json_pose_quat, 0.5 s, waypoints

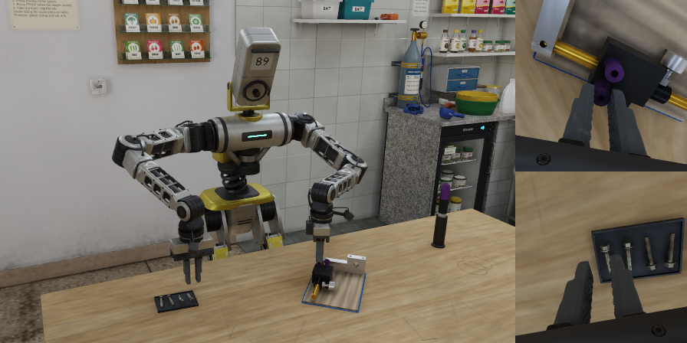R 462 -370 82, 0 1 -100, -4 -100 -1, 18. L 499 25 80, 0 0 -100, 85 -52 0, 15. Base. Camera 1633 -760 779, -85 43 -30, 45 90 1
{"right": {"position": [0.462, -0.370, 0.082], "rotation": [0.003, -1.000, 0.022, -0.001], "gripper": 0.018}, "left": {"position": [0.499, 0.025, 0.080], "rotation": [0.001, -0.872, -0.490, 0.001], "gripper": 0.015}, "base": [0.000, 0.000, 0.000]}

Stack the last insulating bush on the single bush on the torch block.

{"right": {"position": [0.462, -0.370, 0.083]}, "left": {"position": [0.499, 0.025, 0.076], "rotation": [-0.002, -0.871, -0.491, 0.002], "gripper": 0.000}}
